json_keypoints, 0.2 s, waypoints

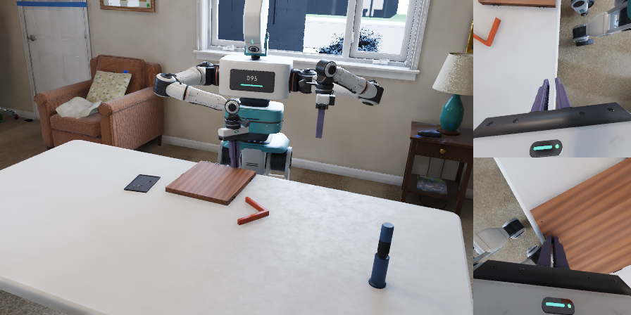R 337 -25 40, 9 9 -99, 70 -71 0, 6. L 390 321 234, 0 0 -100, -100 0 0, 16. Base. Camera 2025 326 767, -91 -19 -37, -21 98 3
{"right": {"points": [326.4, -36.4, 158.9, 328.2, -16.1, 39.9, 346.5, -34.7, 39.9]}, "left": {"points": [389.2, 321.1, 354.5, 371.5, 320.7, 234.4, 407.5, 320.7, 234.5]}, "base": [0.0, 0.0, 0.000]}

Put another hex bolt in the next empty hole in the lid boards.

{"right": {"points": [335.5, -27.0, 155.2, 329.2, -19.4, 35.2, 343.2, -33.7, 35.3]}, "left": {"points": [389.4, 320.9, 354.7, 371.7, 320.5, 234.6, 407.7, 320.5, 234.7]}, "base": [-0.1, -0.2, 0.000]}
